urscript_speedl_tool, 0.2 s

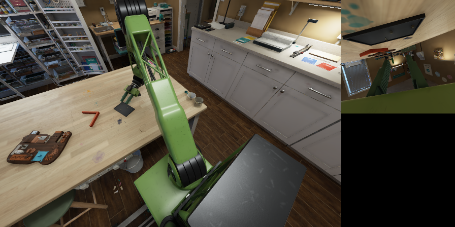R -362 638 622, -48 38 -79, 85 0 -52, 40. Base. Camera 710, 0 78 63, 100 0 0

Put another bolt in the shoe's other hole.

speedl(in_tool([0.062, 0.003, 0.024, -0.01, -0.01, 0.00]), a=5)
rq_move(226)
set_base([0.000, 0.000, 0.00])
